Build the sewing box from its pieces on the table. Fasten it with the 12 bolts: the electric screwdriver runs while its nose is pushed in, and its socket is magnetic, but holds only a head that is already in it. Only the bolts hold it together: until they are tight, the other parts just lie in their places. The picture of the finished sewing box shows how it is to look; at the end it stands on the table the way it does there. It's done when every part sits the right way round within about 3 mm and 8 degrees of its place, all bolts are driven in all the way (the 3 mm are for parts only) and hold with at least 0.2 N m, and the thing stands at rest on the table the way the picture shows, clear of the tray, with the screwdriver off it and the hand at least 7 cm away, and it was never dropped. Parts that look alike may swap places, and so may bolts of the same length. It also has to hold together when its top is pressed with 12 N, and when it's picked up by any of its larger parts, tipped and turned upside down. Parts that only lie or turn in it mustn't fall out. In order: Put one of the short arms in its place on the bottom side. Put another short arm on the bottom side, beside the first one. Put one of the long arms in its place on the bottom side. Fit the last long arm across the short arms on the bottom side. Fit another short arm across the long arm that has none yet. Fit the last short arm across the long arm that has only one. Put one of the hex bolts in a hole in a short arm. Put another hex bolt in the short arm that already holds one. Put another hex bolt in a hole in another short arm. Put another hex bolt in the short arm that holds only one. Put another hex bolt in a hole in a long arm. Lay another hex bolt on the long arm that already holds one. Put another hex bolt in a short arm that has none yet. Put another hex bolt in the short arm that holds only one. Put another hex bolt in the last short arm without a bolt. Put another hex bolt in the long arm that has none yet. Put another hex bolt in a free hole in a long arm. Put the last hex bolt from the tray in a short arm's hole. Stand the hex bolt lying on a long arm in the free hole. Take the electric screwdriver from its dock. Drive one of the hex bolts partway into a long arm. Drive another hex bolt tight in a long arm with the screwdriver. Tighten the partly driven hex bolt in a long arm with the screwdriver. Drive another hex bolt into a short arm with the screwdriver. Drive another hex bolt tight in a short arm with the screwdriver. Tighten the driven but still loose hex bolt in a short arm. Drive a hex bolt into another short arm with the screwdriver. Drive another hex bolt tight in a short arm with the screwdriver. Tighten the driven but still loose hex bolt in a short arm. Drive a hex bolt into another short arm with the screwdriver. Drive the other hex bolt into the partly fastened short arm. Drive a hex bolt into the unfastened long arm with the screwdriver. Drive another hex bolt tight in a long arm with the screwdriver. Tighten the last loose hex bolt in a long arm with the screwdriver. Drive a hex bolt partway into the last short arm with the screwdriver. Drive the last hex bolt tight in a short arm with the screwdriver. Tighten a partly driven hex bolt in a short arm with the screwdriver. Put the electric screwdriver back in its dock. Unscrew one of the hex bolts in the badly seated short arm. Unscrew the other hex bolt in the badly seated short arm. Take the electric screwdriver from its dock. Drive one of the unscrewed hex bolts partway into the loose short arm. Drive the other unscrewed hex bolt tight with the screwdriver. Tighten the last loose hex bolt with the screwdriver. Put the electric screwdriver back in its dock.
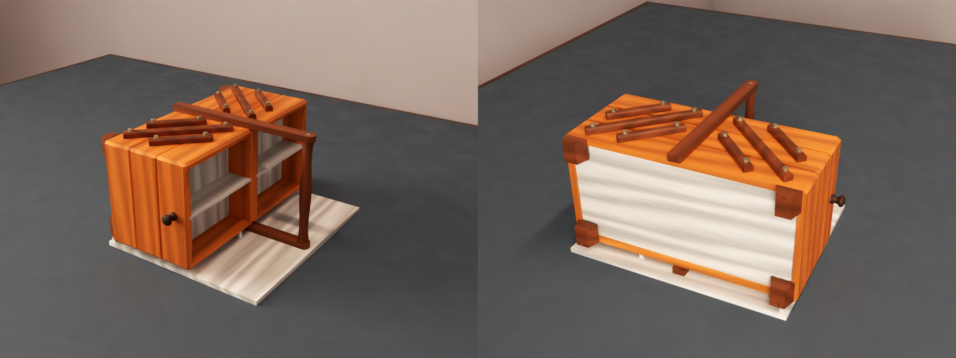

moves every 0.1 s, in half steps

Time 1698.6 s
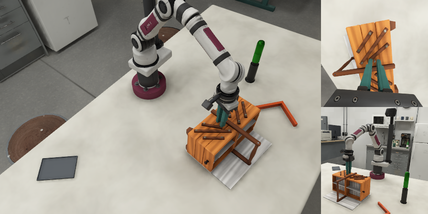C551 R544688381501600500460500592012

R500500500500582500500
R498500501500582500500
R500500500500584500500
R499500498500584500500
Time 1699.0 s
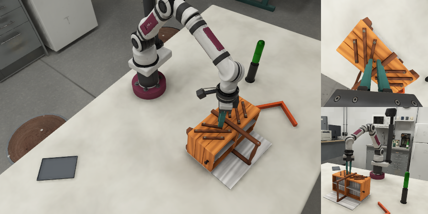C551 R544688381501600499521501598012

R500502500500582500500
R500502500500582500500
R500500500502582499500
R500498500502582499500
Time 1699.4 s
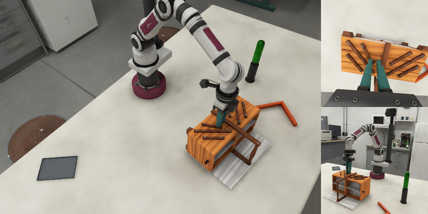C551 R545689382501600499568500573012

R500498500500584500500
R500500500500584500500
R501500502500582500500
R501500502500582500500
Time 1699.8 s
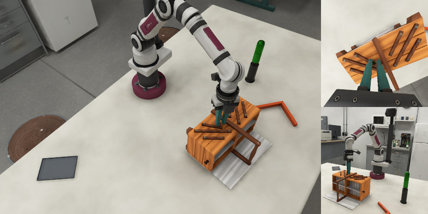C551 R545688382500600498599500512012

R500498500500584500500
R500498500502582499500
R502500499500584500500
R502500499500582500500
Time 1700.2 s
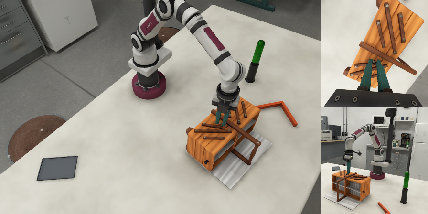C551 R546688381499600498588500452012

R500500500500582500500
R500500500500582500500
R500502500500582500500
R500502500500582500500
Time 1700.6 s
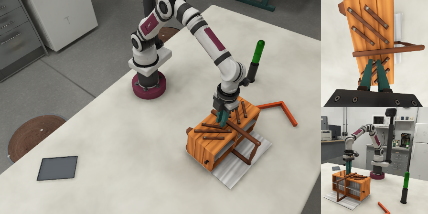C551 R546689381498600499545500410012

R500500500500584500500
R500500500500584500500
R500500500499582498500
R500498500499582498500
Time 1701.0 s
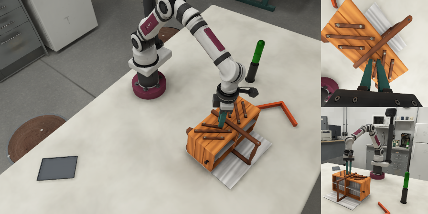C551 R545688381499600500484499401012

R500498500500582500500
R500500500500584500500
R500502500500584500500
R500500500500572500500
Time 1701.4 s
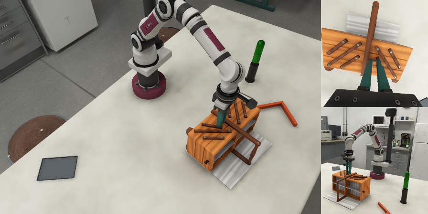C551 R545689381499600500430500429012

R502500499500542500500
hold
R500500500
hold
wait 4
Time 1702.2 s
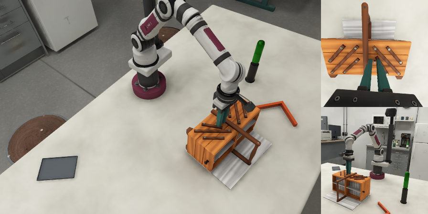C551 R545688380499600500422500437012

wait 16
R498500501
hold
R498502501
R498502501
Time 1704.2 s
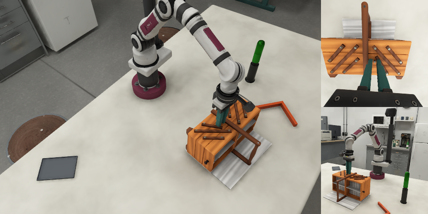C551 R545689381499600500422500437012

hold
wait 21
R499500498500500500494
hold
hold
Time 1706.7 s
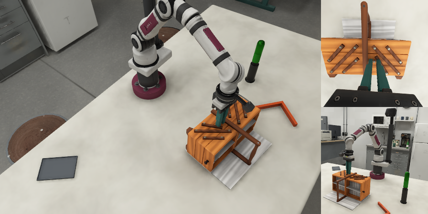C551 R545689381499600500422500437007

hold
R500498500500500500497
hold
hold
